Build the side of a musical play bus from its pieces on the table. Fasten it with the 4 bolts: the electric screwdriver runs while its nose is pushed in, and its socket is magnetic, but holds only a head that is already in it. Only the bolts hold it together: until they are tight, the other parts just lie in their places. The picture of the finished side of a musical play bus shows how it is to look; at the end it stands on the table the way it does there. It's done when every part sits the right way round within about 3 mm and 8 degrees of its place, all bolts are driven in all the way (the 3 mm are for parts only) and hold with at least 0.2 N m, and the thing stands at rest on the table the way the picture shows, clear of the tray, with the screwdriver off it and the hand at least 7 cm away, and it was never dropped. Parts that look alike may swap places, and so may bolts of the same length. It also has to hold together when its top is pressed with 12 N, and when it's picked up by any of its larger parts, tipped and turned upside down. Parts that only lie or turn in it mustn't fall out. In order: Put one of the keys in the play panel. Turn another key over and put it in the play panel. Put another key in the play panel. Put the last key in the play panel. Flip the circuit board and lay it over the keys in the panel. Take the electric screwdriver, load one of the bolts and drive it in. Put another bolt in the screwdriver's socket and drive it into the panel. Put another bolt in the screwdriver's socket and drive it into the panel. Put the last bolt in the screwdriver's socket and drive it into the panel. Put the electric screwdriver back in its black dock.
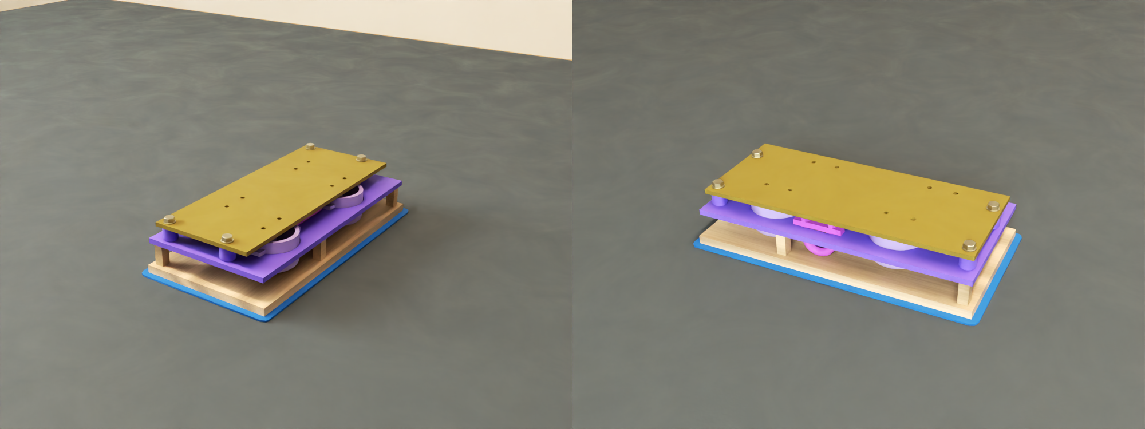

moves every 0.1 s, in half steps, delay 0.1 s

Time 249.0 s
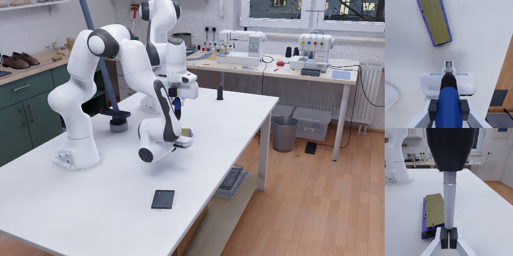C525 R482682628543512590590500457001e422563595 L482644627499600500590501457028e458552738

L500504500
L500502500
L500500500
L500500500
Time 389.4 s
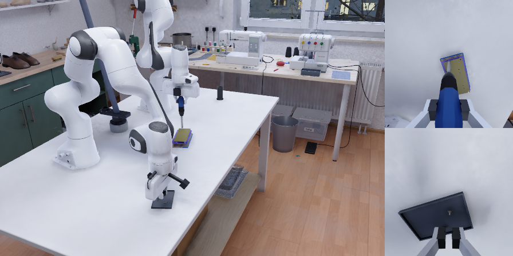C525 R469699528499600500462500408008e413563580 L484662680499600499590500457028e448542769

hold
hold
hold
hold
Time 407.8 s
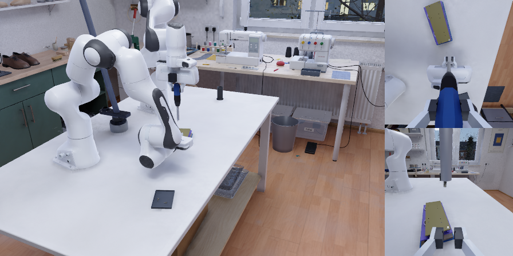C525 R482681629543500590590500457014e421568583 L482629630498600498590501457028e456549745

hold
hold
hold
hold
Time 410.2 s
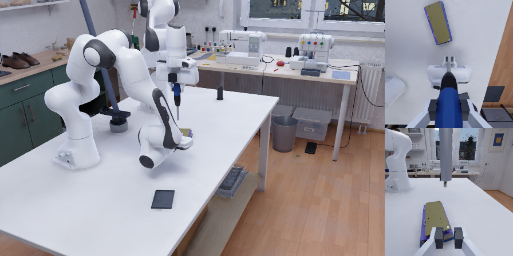C525 R482681629543500590590500457014e421568583 L482629630498600498590501457028e456549745

hold
hold
hold
hold
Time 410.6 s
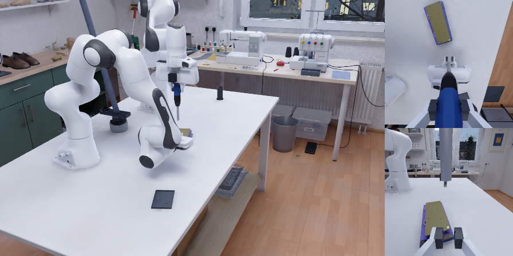C525 R482681629543500590590500457014e421568583 L482629630498600498590501457028e456549745

hold
hold
hold
hold
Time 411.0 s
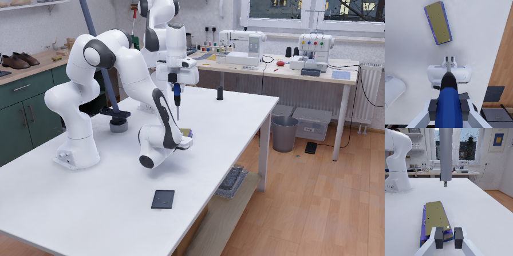C525 R482681629543500590590500457014e421568583 L482629630498600498590501457028e456549745

hold
hold
hold
hold
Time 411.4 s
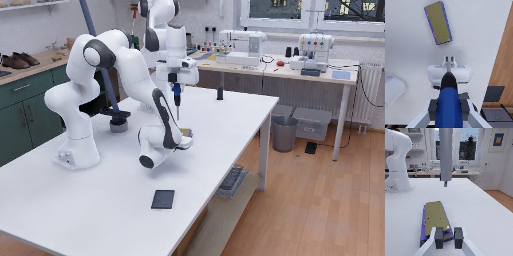C525 R482681629543500590590500457014e421568583 L482629630498600498590501457028e456549745

hold
hold
hold
hold
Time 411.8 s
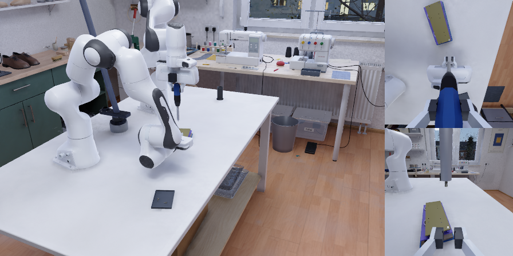C525 R482681629543500590590500457014e421568583 L482629630498600498590501457028e456549745

hold
hold
hold
hold
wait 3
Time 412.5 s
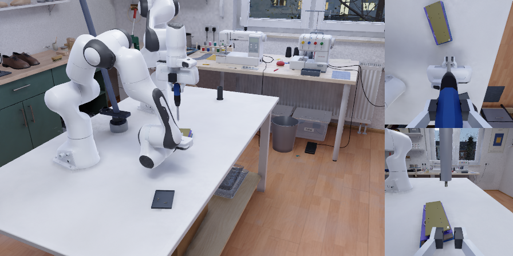C525 R482681629543500590590500457014e421568583 L482629630498600498590501457028e456549745

hold
hold
hold
hold
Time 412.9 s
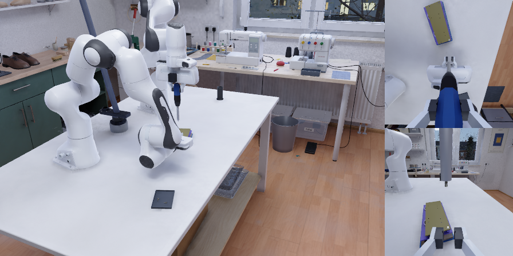C525 R482681629543500590590500457014e421568583 L482629630498600498590501457028e456549745

hold
hold
hold
hold
L501506497
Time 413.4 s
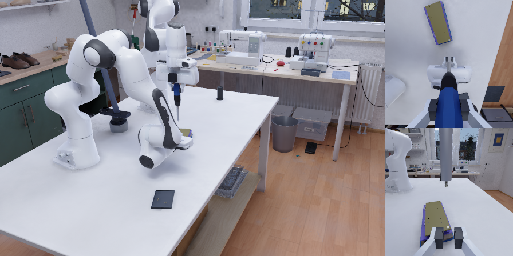C525 R482681629543500590590500457014e421568583 L482629630498600498590501457028e456549745

L500518496
L501532493
L499540489
L498542492
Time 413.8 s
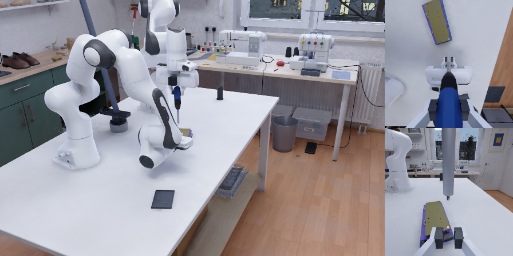C525 R482681629543500590590500457014e421568583 L482633628498600498590501457028e457550743

L498534497
L499522498
L500514500
hold
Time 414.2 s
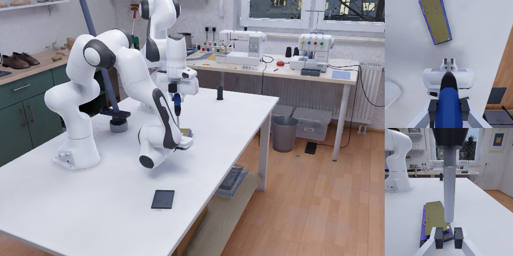C525 R482681629543500590590500457014e421568583 L482640627498600498590501457028e458551740

hold
hold
hold
hold
hold
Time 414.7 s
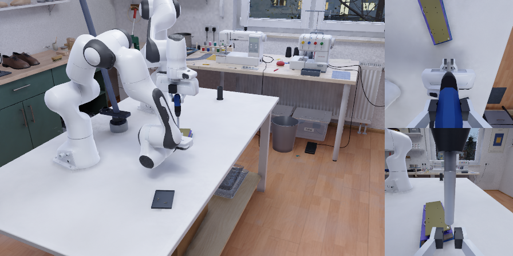C525 R482681629543500590590500457014e421568583 L482641628498600498590501457028e458551740

hold
hold
hold
hold
hold
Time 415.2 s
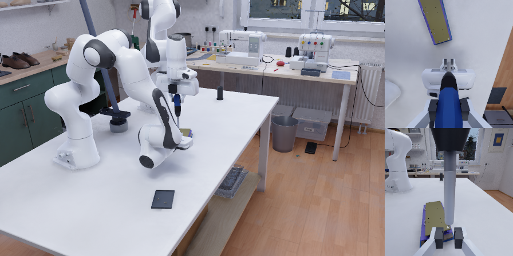C525 R482681629543500590590500457014e421568583 L482641628498600498590501457028e458551740

hold
hold
hold
hold
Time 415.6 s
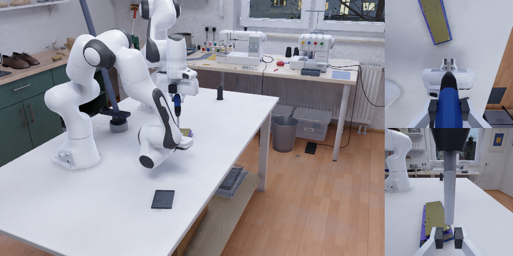C525 R482681629543500590590500457014e421568583 L482641628498600498590501457028e458551740

hold
hold
hold
hold
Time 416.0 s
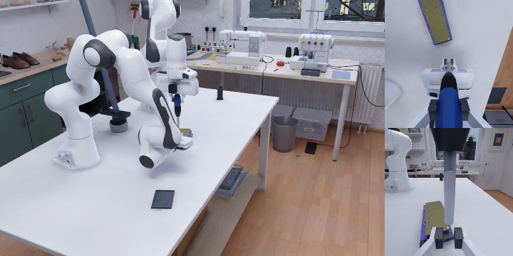C525 R482681629543500590590500457014e421568583 L482641628498600498590501457028e458551740

hold
hold
hold
hold
hold
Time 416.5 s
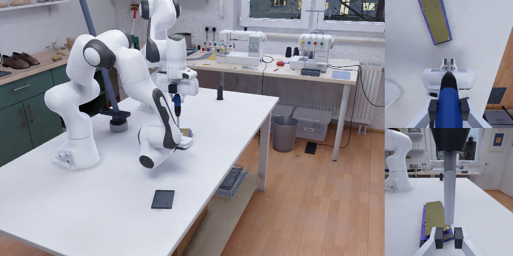C525 R482681629543500590590500457014e421568583 L482641628498600498590501457028e458551740

hold
hold
hold
hold
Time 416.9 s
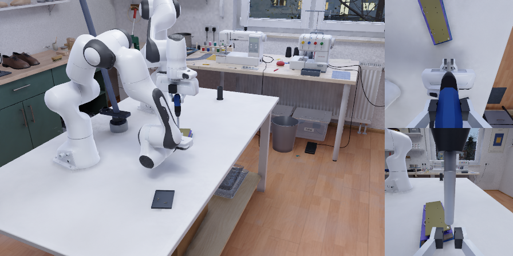C525 R482681629543500590590500457014e421568583 L482641628498600498590501457028e458551740

hold
hold
hold
hold
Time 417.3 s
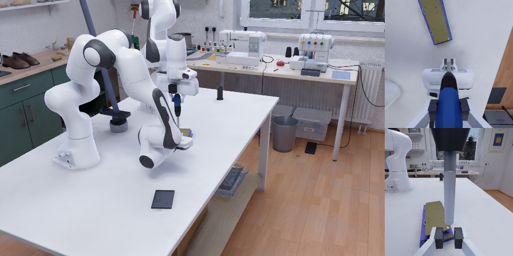C525 R482681629543500590590500457014e421568583 L482641628498600498590501457028e458551740

hold
hold
hold
hold
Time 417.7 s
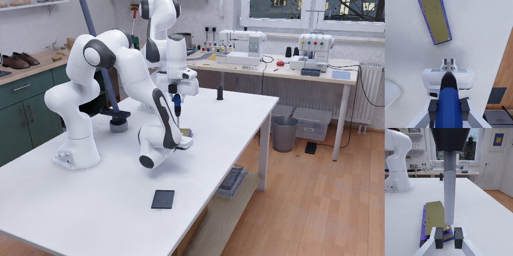C525 R482681629543500590590500457014e421568583 L482641628498600498590501457028e458551740

hold
hold
hold
hold
hold
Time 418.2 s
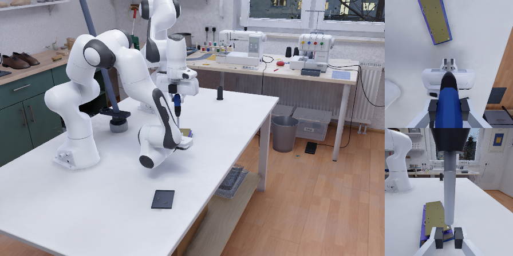C525 R482681629543500590590500457014e421568583 L482641628498600498590501457028e458551740

hold
hold
hold
hold
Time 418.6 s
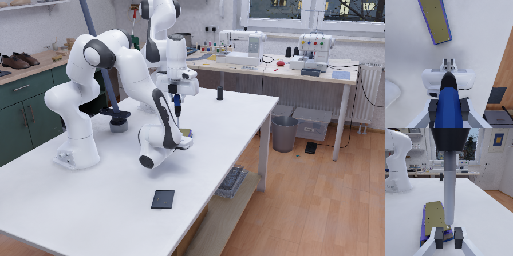C525 R482681629543500590590500457014e421568583 L482641628498600498590501457028e458551740

hold
hold
hold
hold
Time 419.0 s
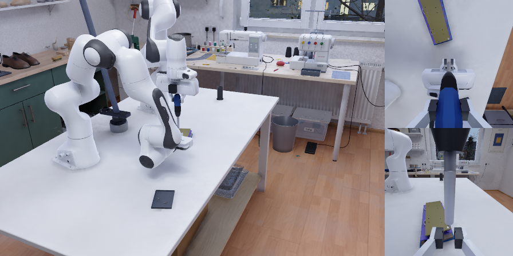C525 R482681629543500590590500457014e421568583 L482641628498600498590501457028e458551740

hold
hold
hold
hold
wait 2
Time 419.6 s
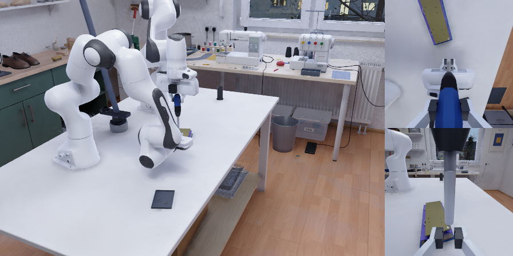C525 R482681629543500590590500457014e421568583 L482641628498600498590501457028e458551740

hold
hold
hold
hold
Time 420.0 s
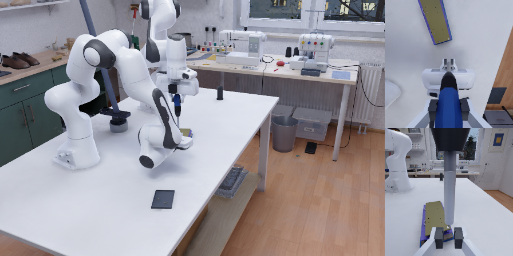C525 R482681629543500590590500457014e421568583 L482641628498600498590501457028e458551740

hold
hold
hold
hold
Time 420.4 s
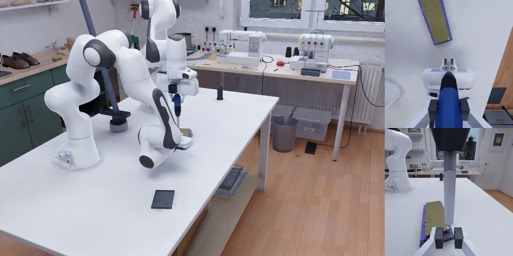C525 R482681629543500590590500457014e421568583 L482641628498600498590501457028e458551740

hold
hold
hold
hold
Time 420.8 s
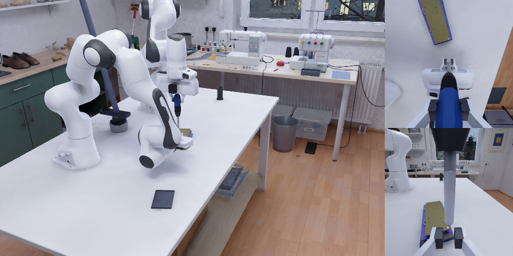C525 R482681629543500590590500457014e421568583 L482641628498600498590501457028e458551740

hold
hold
hold
hold
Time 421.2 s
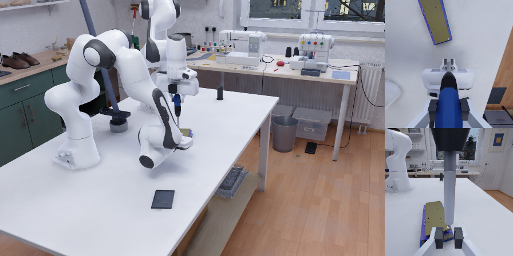C525 R482681629543500590590500457014e421568583 L482641628498600498590501457028e458551740

hold
hold
hold
L500500500
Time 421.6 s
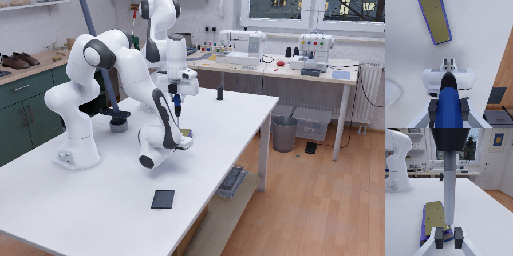C525 R482681629543500590590500457014e421568583 L482641628498600498590501457028e458551740

L500502500
L500504500
L502506499
L502508499
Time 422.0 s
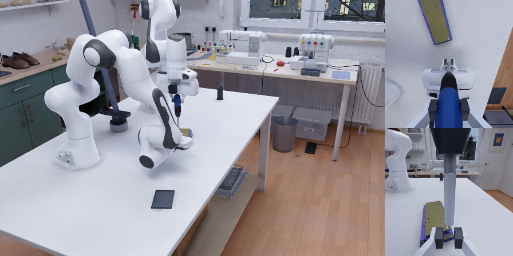C525 R482681629543500590590500457014e421568583 L482641628498600498590501457028e458551740

L500508500
L499506498e494500497
hold
hold
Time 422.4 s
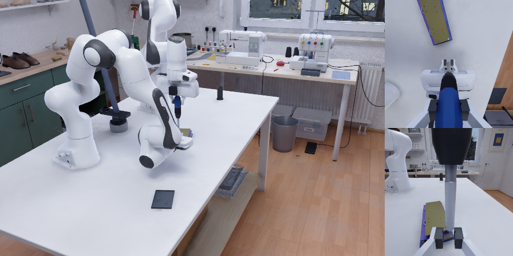C525 R482681629543500590590500457014e421568583 L482643627498600498590501457028e458552739

hold
hold
hold
R500500500500500500486
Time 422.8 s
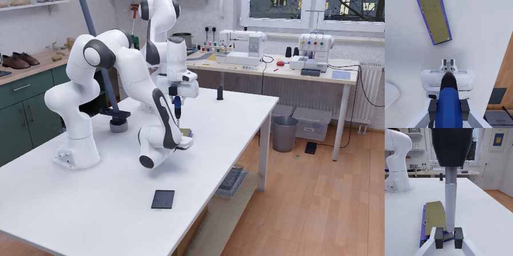C525 R482681629543500590590500457014e421568583 L482643627498600498590501457028e458552739

hold
hold
hold
hold
hold
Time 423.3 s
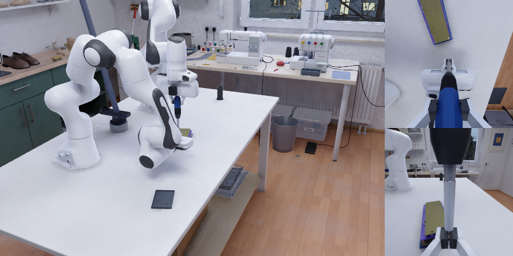C525 R482681629543500590590500457001e421568583 L482643627498600498590501457028e458552739

L501502502
hold
hold
hold
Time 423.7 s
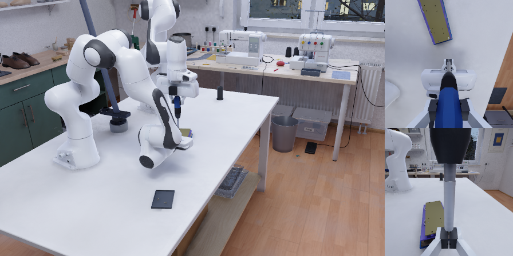C525 R482681629543500590590500457001e421568583 L482643627498600498590501457028e458552739

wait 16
L500498500
hold
L500496500
hold
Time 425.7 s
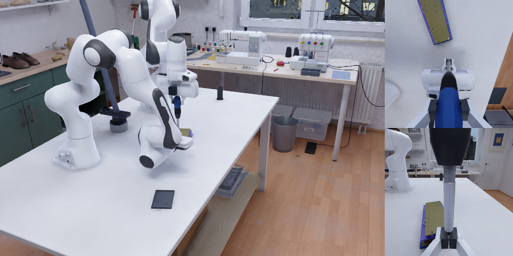C525 R482681629543499590590500457001e421568583 L482643627498600498590501457028e458552739

L503494501
hold
hold
L500494500
L500492500
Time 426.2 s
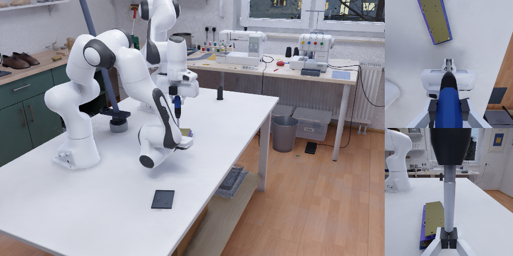C525 R482681629543499590590500457001e421568583 L482643627498600498590501457028e458552739

hold
hold
hold
hold
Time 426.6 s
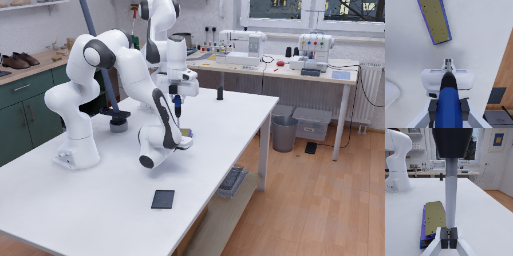C525 R482681629543500590590500457001e421568583 L482642627498600498590501457028e457551739

hold
hold
L500498500
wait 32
L500496500
L500490500
L500484500
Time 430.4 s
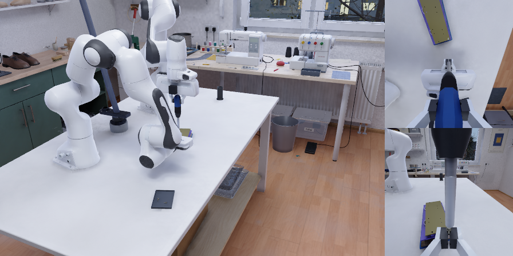C525 R482681629543500590590500457001e421568583 L482642627498600498590501457028e457551739

L500482500
L500486500
L500490500
hold
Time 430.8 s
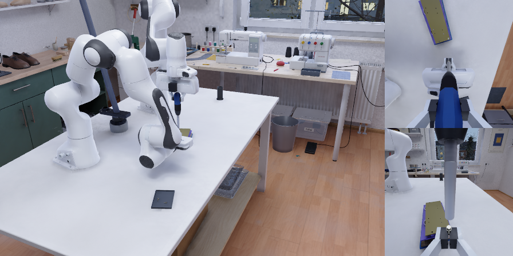C525 R482681629543500590590500457001e421568583 L482639627498600498590501457028e457551740

hold
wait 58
R499500498 L500496500
R498500497 L502492499
R496500497496498497500 L506484503
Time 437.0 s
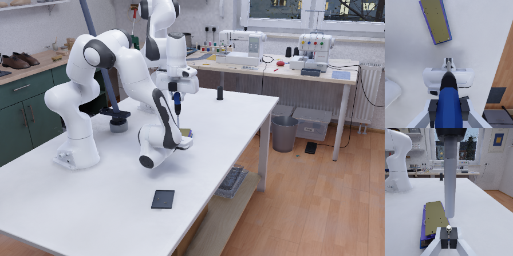C525 R482681629543500590590500457001e421568583 L482638627498600498590501457028e457551740

R496500500490498494500 L516480512
R497498506480498493500 L528478521
R499496514471496489500 L539478529
R501494527461492483500 L555476541
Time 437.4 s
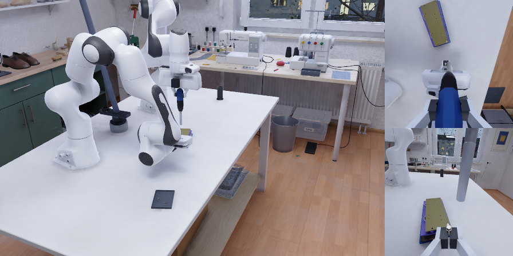C525 R481681629542507591591492459001e420566585 L486635631498600498590501457028e457550743

R503496539449490478500 L569480554
R505496550443488475500 L578484562
R503496555439484477500 L581484567
R502498558439480477500 L577486569
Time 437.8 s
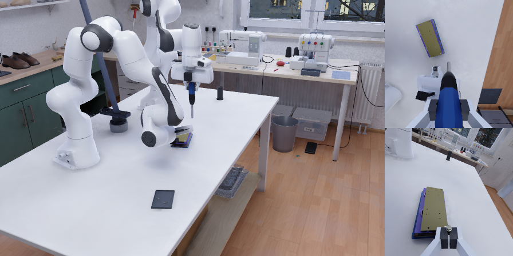C525 R482680638538532587590463475001e414557597 L501631642498600498590501457028e458547749

R501500559439476477500 L573488569
R501504559440472478500 L566492569
R498504558439470481500 L565492572
R497506557443468484500 L564494579
